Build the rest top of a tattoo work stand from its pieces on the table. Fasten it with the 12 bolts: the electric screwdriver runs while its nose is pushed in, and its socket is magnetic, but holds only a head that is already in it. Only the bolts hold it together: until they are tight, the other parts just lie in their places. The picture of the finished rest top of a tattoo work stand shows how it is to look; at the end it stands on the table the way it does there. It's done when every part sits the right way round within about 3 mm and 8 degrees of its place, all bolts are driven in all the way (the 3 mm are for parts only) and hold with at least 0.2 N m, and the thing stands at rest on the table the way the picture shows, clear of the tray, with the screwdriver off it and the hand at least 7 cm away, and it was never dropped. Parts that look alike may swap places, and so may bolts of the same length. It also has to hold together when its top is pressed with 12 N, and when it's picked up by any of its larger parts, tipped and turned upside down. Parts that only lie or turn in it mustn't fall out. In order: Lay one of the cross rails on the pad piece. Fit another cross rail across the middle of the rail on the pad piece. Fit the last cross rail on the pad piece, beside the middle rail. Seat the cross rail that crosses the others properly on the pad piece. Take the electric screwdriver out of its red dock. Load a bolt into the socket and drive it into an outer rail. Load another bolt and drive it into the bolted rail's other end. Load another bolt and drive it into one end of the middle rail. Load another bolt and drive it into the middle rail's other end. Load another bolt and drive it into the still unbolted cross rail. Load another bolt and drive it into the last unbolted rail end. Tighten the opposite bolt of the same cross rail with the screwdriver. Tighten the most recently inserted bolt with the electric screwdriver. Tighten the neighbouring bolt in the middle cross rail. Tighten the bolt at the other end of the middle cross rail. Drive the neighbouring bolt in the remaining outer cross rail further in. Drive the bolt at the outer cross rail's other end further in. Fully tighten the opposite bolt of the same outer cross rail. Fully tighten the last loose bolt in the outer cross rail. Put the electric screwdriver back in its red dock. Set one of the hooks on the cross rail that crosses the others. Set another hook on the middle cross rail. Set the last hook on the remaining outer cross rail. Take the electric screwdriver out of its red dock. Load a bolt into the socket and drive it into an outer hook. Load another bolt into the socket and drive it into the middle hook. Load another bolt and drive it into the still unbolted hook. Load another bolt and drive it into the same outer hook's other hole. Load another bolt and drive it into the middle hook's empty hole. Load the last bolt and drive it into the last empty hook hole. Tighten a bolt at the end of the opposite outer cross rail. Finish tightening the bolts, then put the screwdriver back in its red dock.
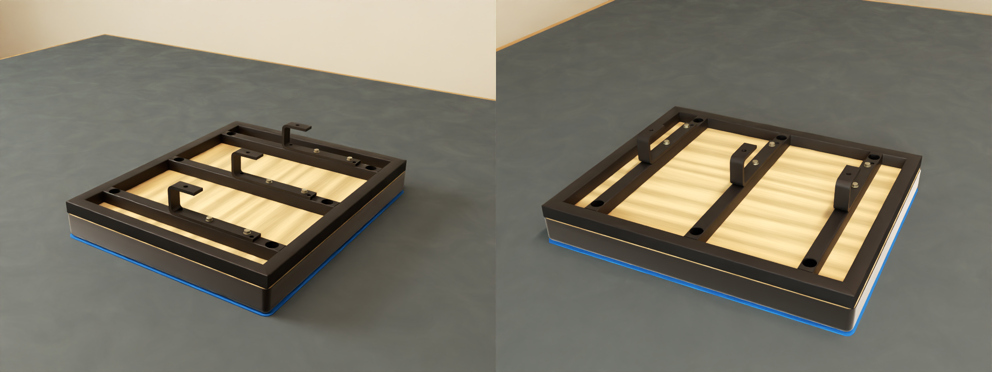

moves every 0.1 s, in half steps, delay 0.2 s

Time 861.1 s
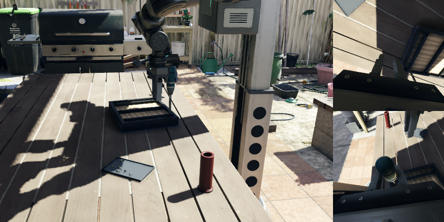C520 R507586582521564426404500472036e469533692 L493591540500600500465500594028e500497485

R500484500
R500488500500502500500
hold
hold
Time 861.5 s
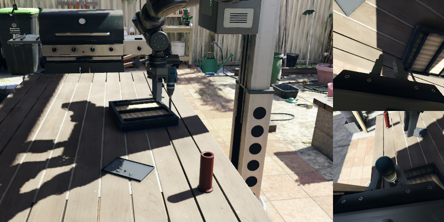C520 R506585582521564426404500473036e469533692 L493591540500600500465500594028e500498485

hold
hold
hold
hold
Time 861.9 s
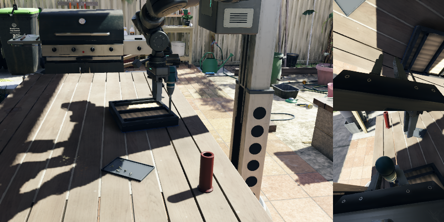C520 R507585583521564426404500473036e469533692 L493591540500600500465500594028e500497485

R500504500
R500518500500502500500
hold
R500494502498502500500
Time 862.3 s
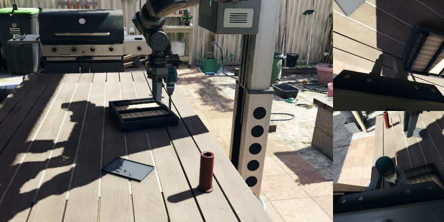C520 R506586582520564426404500473036e469533692 L493591540500600500465500594028e500497485

R500484502498502500500
R500486500500502500500
R500492500500502500500
hold
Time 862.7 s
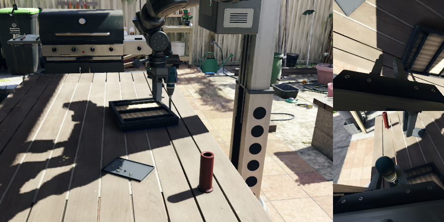C520 R506585583519564425403500475036e469533693 L493591540500600500465500594028e500498485

hold
hold
hold
hold
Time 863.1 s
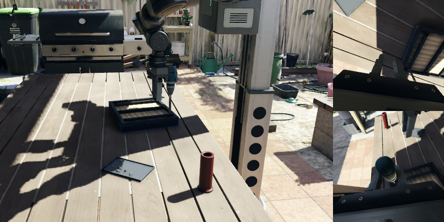C520 R506585583519564425403500475036e469534693 L493591540500600500465500594028e500497485

R502504500
R502518502
R502516502500502500500
R500496502
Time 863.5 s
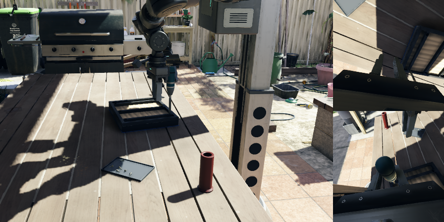C520 R506586582519564425403500475036e470534693 L493591540500600500465500594028e500497485

R500484500500502500500
R500488500500502500500
R500490500
hold
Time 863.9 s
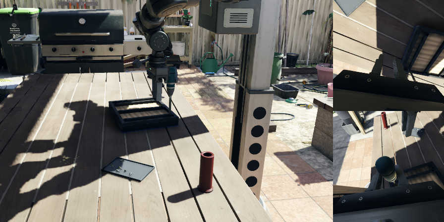C520 R506585583517564425403499477036e470535693 L493591540500600500465500594028e500498485

hold
hold
hold
hold
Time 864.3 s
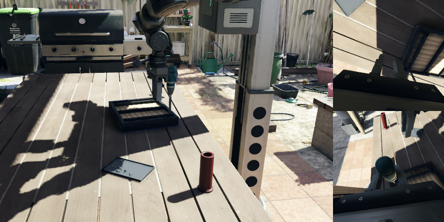C520 R506585583517564425403499477036e470534693 L493591540500600500465500594028e500497485

R500504502
R500516502
R500518502500502500500
R500498500
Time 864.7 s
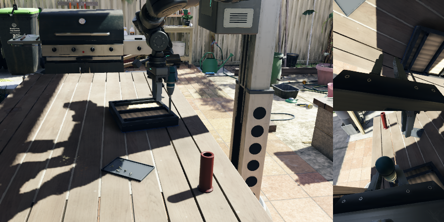C520 R506586583517564425403499477036e470535693 L493591540500600500465500594028e500497485

R500484500500502500500e492486497
R498486500500502500500
R500488500500502500500
hold
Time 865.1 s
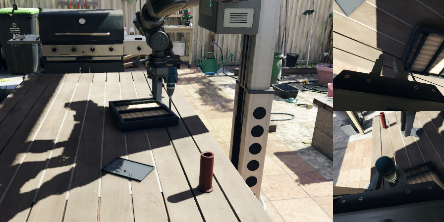C520 R506585583516564424402499479036e470535693 L493591540500600500465500594028e500498485

hold
hold
hold
hold
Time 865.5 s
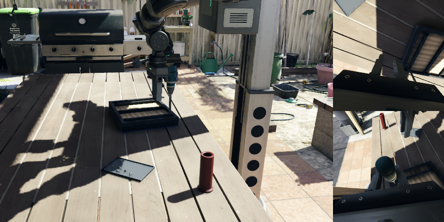C520 R506584583515564425402499479036e470534693 L493591540500600500465500594028e500497485

R500502500
R500514500
R500522500500502500500
R500506502
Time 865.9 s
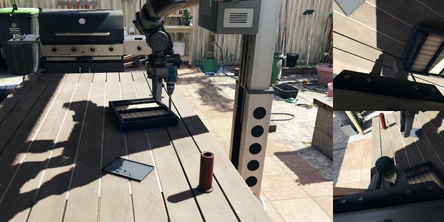C520 R506586582515564425402499479036e470535693 L493591540500600500465500594028e500497485

R498486502500502500500
R498484500500502500500
hold
R500494500500502500500
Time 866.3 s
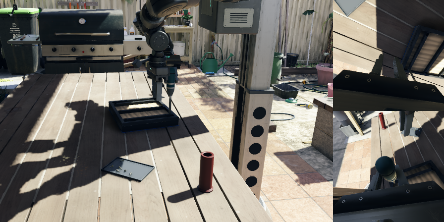C520 R506585583515564424402500481036e470535693 L493591540500600500465500594028e500498485

hold
hold
hold
hold
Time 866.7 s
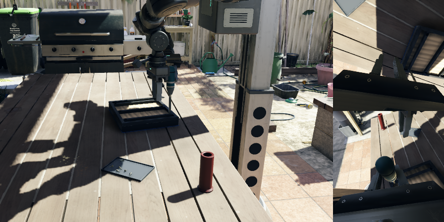C520 R506584582514564424402500482036e470535693 L493591540500600500465500594028e500497485

R500500500
R500512502
R502524502
R500510502500502500500
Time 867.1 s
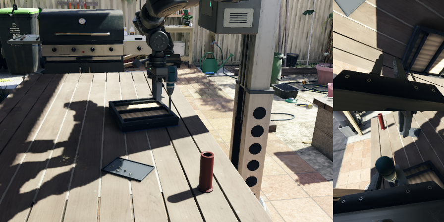C520 R506585582514564424402500482036e470535693 L493591540500600500465500594028e500497485

R500486502
R500484500500502500500
R500488500500502500500
R500494500500502500500
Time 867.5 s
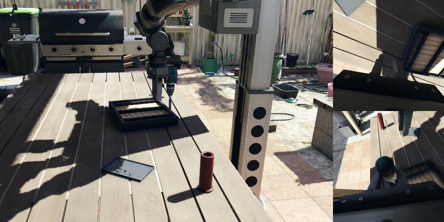C520 R506585583513564424401500483036e471536694 L493591540500600500465500594028e500498485

hold
hold
hold
hold
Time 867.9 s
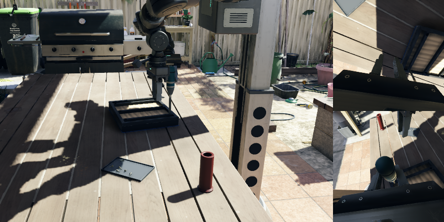C520 R506585583512564424401500484036e471536693 L493591540500600500465500594028e500497485

R500502500
R500514502
R500522502500502500500
R500506502
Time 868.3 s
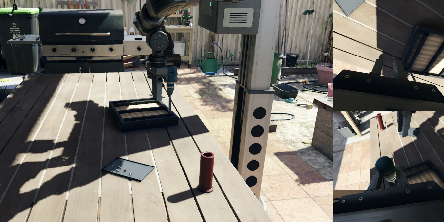C520 R506586582513564424401500484036e471536694 L493591540500600500465500594028e500497485

R500486502500502500500
R500484500500502500500
hold
hold
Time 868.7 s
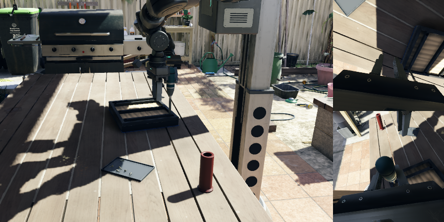C520 R506585583512563423401500485036e472537694 L493591540500600500465500594028e500497485

hold
hold
hold
hold
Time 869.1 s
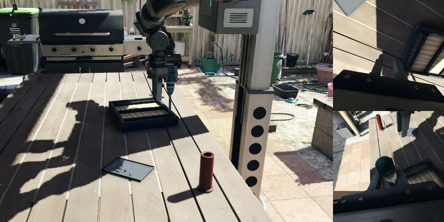C520 R506585582511564424401500485036e471536694 L493591540500600500465500594028e500497485

R500498500500498500500
R502498502500486500500
R504498502500474500500
R502498502500476500500
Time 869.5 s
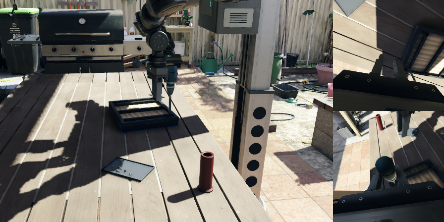C520 R506585582514564424402500482036e471536693 L493591540500600500465500594028e500497485

hold
hold
hold
hold
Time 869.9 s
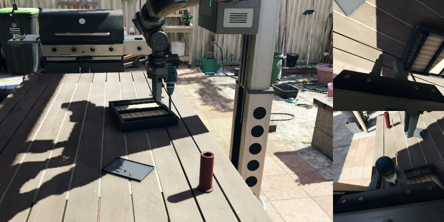C520 R506585583522564426404500472036e469533693 L493591540500600500465500594028e500497485

hold
R500512500
R500522500500502500500
R500510502
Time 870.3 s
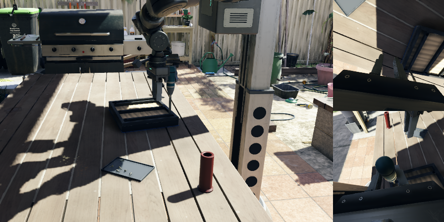C520 R506585583521564426404500472036e469533693 L493591540500600500465500594028e500497485

R500488502e494490498
R500484500500502500500
R500488500
R500494500500502500500
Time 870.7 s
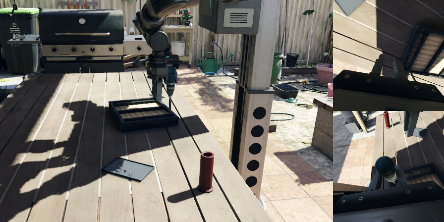C520 R507585583521564426404500473036e469533693 L493591540500600500465500594028e500498485

hold
hold
hold
hold
